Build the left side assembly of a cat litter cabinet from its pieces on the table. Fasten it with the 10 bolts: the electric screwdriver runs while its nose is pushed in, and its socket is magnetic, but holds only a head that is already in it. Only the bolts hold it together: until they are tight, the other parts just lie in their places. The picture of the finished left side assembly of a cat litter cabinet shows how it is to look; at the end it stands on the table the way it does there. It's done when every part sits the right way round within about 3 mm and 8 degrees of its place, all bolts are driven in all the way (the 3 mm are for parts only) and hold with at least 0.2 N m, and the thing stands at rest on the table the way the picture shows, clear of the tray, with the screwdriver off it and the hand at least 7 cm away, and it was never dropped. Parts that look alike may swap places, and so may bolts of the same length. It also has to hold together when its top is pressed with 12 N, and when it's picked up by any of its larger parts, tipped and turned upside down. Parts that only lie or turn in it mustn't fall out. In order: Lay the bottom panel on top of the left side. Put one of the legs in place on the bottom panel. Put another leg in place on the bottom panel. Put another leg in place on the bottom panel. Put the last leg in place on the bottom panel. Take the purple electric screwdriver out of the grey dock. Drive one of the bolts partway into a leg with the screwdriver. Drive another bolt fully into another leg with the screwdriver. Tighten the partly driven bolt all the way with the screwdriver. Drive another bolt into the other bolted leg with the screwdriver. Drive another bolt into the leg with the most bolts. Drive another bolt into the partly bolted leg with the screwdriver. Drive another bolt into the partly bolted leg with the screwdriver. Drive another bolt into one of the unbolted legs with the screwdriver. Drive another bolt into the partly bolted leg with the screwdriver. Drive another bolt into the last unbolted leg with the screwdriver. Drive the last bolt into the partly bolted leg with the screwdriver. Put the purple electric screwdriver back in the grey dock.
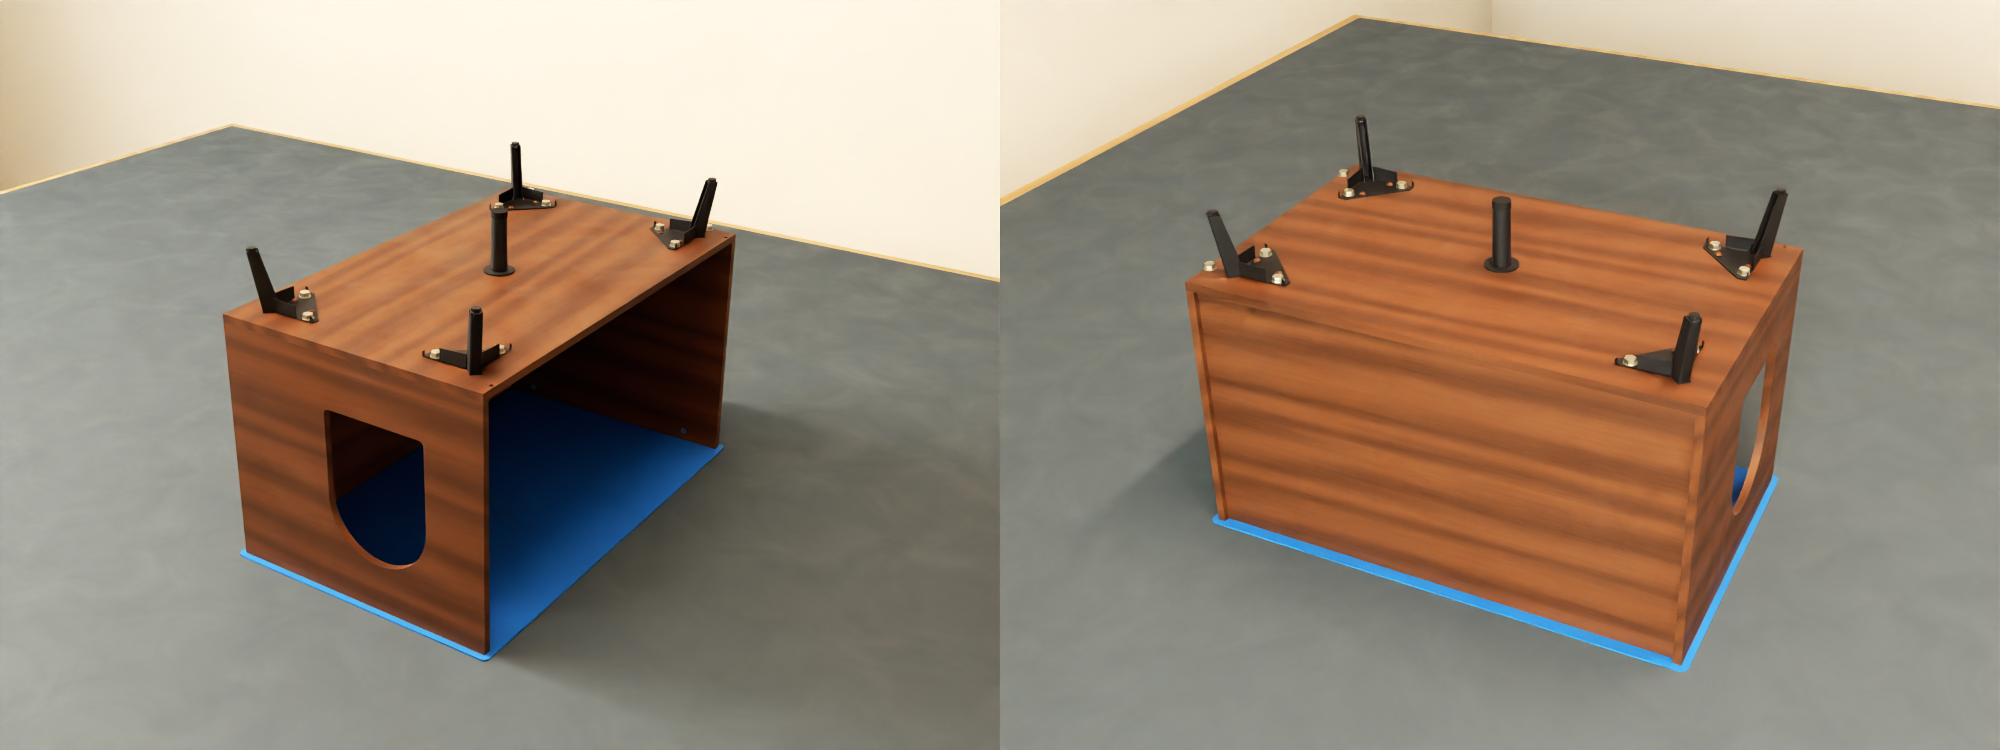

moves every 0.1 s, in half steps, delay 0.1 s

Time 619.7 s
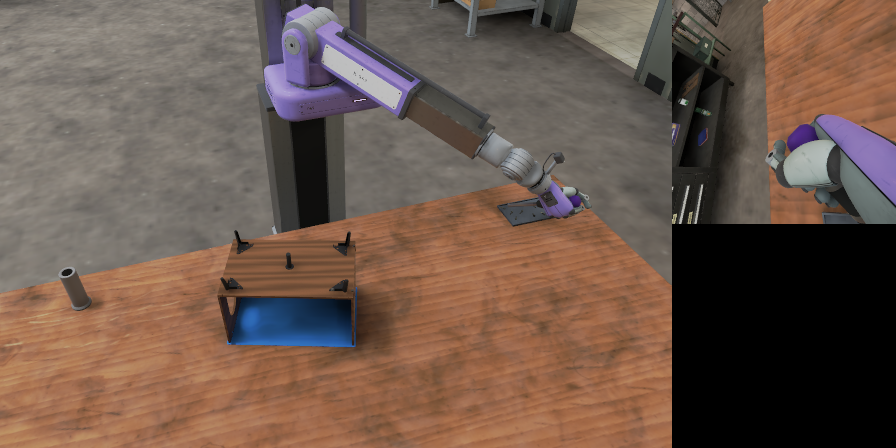C539 R662732549584534541515560421000t536565602i519531573m505529574r492526569l480527569e593693565

R494518502
R494512502498502504500
Rm500500498l503500483
hold
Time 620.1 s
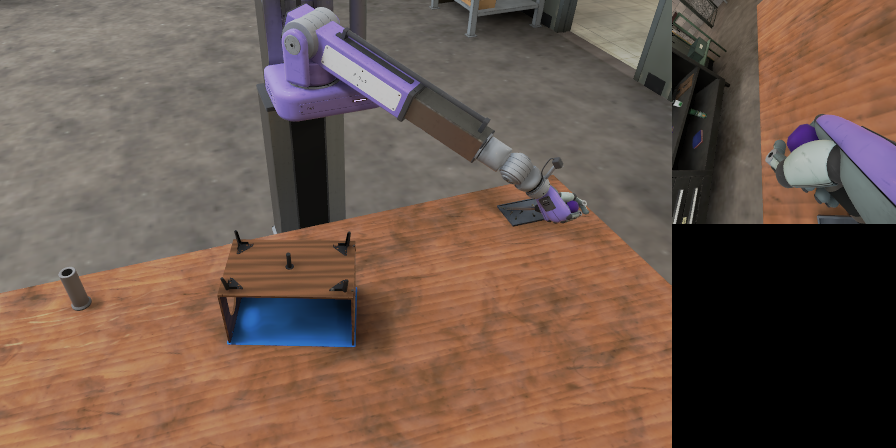C539 R662735549585535540513559421000t536565602i519531573m505529574r492526569l480527569e593695566

hold
Rm500499499
R498496500502500502500l504500482
Rr499503484
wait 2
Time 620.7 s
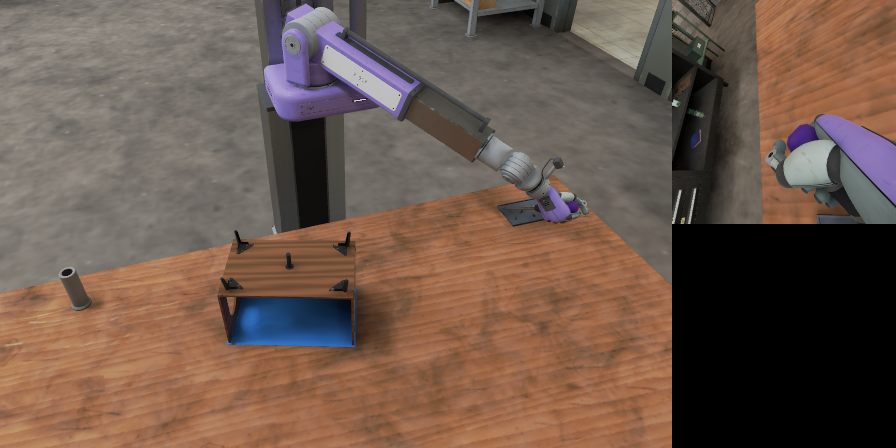C539 R662735549584535540513560421000t536565602i519531573m505529574r492526569l480527569e593695566

Rl503500483
hold
Rr500503484
Rm500500499
hold
hold
hold
hold
hold
Rl503500483
hold
hold
Rm500501499
hold
hold
hold
hold
hold
Rm500500499
hold
hold
Rt499505497m500499499
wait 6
R496496502498498500500
R496496502498498498500
R494496502t498505497
R494498502
